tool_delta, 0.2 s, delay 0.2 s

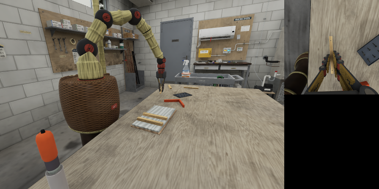R 175 328 1203, 1 100 1, 97 -1 -26, 10. Base. Camera 1141, -1 29 96, 100 3 0

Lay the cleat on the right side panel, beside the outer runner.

R413500469500499490497 B500500500
